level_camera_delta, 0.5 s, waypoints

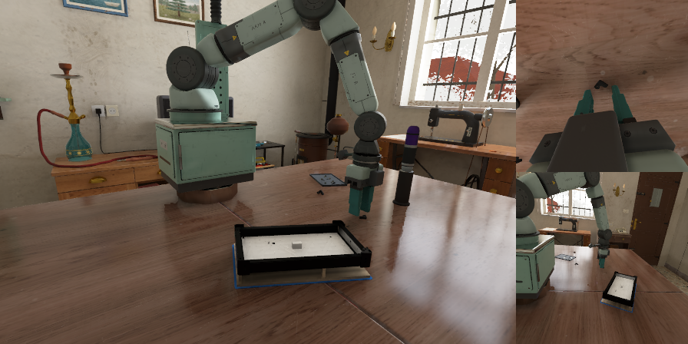R 281 285 679, 0 100 1, -82 0 -57, 36. Camera 307, 0 27 96, 100 -2 0

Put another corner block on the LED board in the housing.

R500512501499503500500
